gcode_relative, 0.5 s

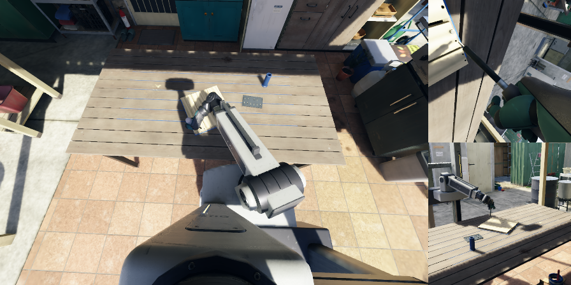R 412 361 134, 8 93 -35, -91 -7 -41, 0, tips 36 64 103, 19 31 73, 5 29 74, -8 26 69, -20 27 70. Base. Camera 9 174 884, 36 1 -93, 3 -100 0

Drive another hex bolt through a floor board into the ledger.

G91 G1 X2.9 Y-3.7 Z-4.9
M100 (index) 0.5 1.1 0.8
